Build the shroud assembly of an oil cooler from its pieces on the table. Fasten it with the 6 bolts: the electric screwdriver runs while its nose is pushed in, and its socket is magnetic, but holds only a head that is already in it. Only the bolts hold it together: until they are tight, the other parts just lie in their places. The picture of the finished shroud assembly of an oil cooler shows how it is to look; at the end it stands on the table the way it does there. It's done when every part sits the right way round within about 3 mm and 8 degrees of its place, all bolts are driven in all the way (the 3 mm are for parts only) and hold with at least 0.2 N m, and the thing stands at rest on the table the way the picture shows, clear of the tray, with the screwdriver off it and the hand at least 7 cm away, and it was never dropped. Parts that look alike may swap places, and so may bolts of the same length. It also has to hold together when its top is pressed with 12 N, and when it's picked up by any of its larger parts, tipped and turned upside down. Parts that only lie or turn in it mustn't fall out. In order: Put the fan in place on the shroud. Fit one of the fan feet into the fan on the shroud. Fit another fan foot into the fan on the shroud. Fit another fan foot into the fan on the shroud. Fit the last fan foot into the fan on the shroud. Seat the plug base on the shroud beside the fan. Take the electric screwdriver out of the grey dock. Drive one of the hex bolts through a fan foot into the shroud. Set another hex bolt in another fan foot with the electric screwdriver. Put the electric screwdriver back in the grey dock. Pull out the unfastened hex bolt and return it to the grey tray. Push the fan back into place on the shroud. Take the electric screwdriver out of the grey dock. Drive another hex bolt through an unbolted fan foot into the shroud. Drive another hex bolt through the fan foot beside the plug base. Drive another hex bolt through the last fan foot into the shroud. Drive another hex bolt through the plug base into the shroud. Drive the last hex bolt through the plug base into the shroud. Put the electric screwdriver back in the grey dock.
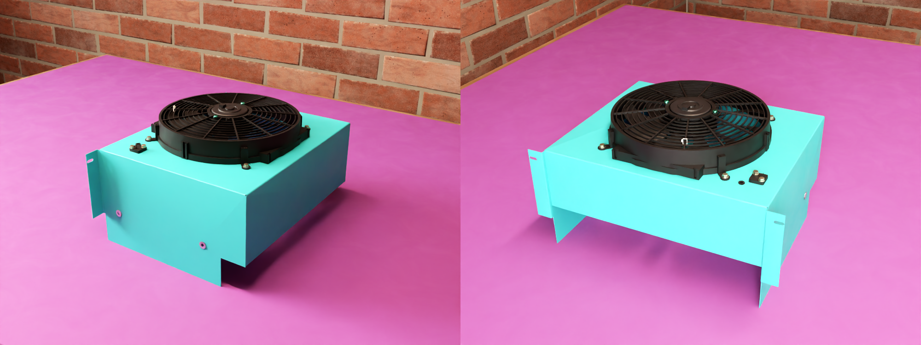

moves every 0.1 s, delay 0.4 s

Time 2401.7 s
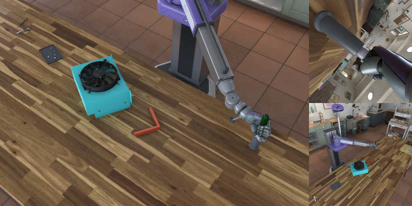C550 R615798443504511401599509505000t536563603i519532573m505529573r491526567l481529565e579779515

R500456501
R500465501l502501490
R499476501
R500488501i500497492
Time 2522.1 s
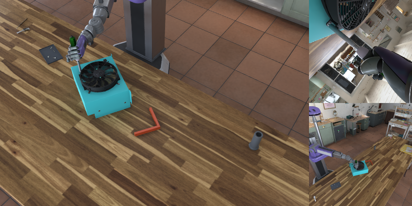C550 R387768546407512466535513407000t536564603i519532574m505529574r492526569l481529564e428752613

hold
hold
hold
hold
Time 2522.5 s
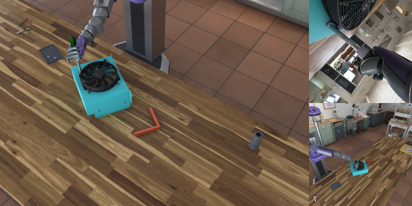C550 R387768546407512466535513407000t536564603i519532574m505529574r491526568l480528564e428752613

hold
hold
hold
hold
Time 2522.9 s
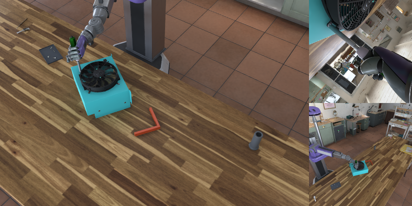C550 R387768546407513466535513407000t536564603i519532574m505529574r491526568l480528564e428752613

hold
hold
Rl503501494
hold
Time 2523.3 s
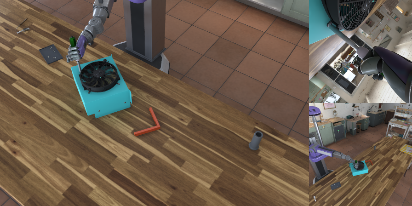C550 R387768546407513466535513407000t536564603i519532574m505529574r491526568l480528564e428752613

hold
hold
hold
hold
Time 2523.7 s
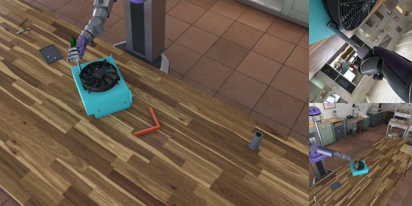C550 R387768546407512466535513407000t536564603i519532574m505529574r491526568l481528564e428752613

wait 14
Rl502501495
hold
hold
hold
hold
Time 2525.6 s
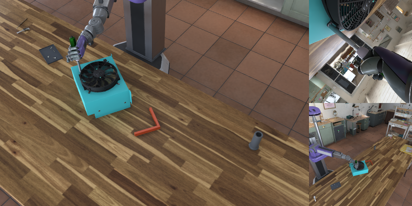C550 R387768546407512466535513407000t536564603i519532574m505529574r491526568l480528564e428752613

hold
Rl503501494
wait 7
Rl502500494
hold
hold
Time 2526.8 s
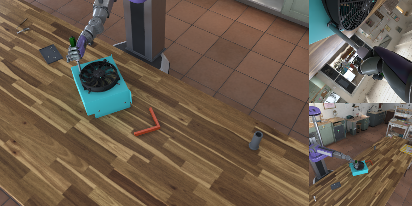C550 R387768546407512466535513407000t536564603i519532574m505529574r492526569l480529565e428752613

hold
hold
hold
hold
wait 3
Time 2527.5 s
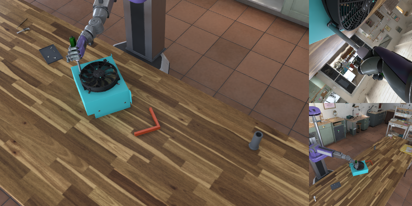C550 R387768546407512466535513407000t536564603i519532574m505529574r491526568l480528564e428752613

hold
hold
hold
hold
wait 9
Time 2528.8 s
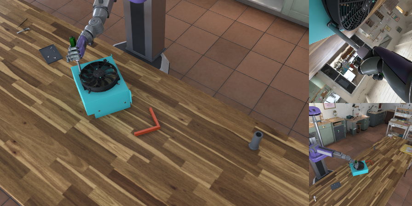C550 R387768546407512466535513407000t536564603i519532574m505529574r491526568l480528564e428752613

hold
hold
hold
hold
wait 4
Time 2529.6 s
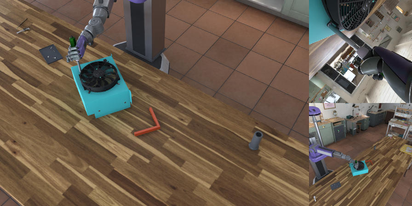C550 R387768546407512466535513407000t536564603i519532574m505529574r491526568l480528564e428752613

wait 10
R499501499
R499501498
R500501497
R500500497
hold
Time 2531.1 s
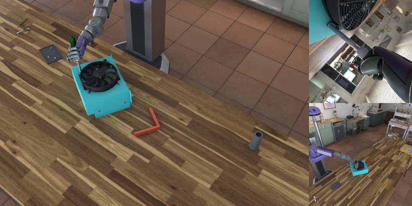C550 R387768546407512466535513407000t536564603i519532574m505529574r491526568l480528564e428752613

Rt498501499
Rl503500494
Rt498502499
hold
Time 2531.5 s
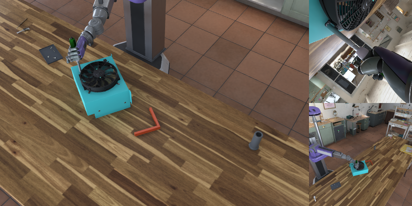C550 R387768544407512466535513407000t536564603i519532574m505529574r491526568l480528564e428752611

hold
Ri501499499
Rt498502499
hold
Rt498503498
hold
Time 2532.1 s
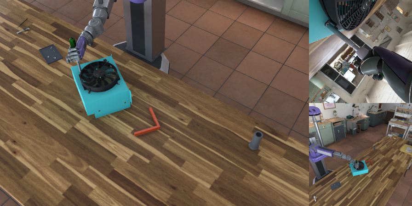C550 R387768544407512466535513407000t535564602i518532574m505529574r491526568l480528564e428752611

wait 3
Rl502501494
hold
hold
Rt498503499
hold
hold
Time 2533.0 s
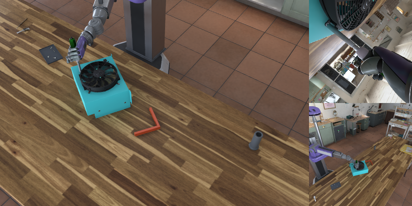C550 R387768544407512466535513407000t535565602i519532574m505529574r491526568l480528564e428752611

hold
hold
Rt498503498
hold
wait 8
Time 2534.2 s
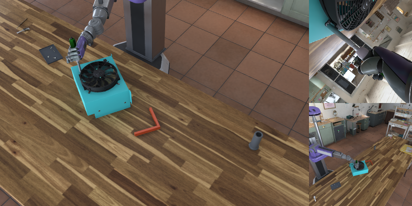C550 R387768544407512466535513407000t534565602i519532574m505529574r491526568l480528564e428752611

Rt498503498
hold
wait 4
Rt498503499
hold
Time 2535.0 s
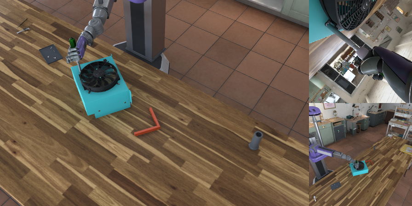C550 R387768544407512466535513407000t534565602i519532574m505529574r491526568l480528564e428752611

hold
hold
hold
hold
hold
Rt498503498l503500494
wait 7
Rl502501494
hold
hold
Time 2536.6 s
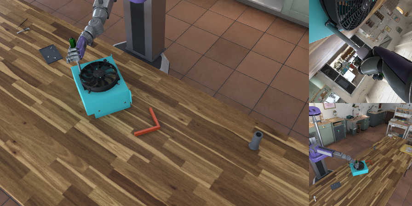C550 R387768544407512466535513407000t534565602i519532574m505529574r491526568l480528564e428752611

hold
hold
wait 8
Rt498502498
R499501499
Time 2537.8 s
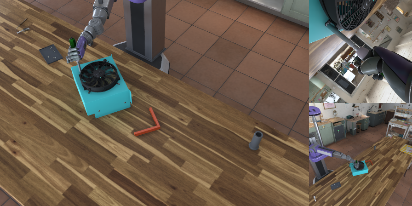C550 R387768544407512466535513407000t534565602i519532574m505529574r491526568l480528564e428752611

hold
R500501499t499502499
R500501500
R499501500
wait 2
Rl503500494
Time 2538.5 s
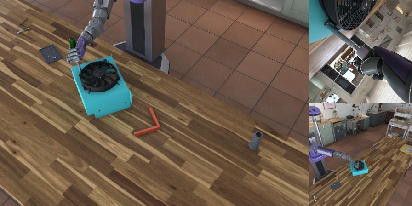C550 R387768544407512466535514407000t535565601i519532574m505529574r491526568l480528564e428752611

R499502501
hold
Rt499503499
R500501500
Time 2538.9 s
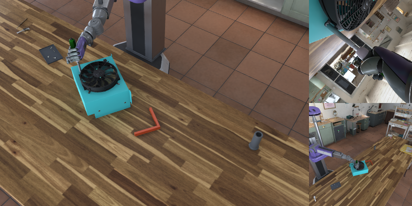C550 R387769544407513466536514408000t535565601i519532574m505529574r491526568l480528564e428752611

hold
Rt499503499
hold
R499502501
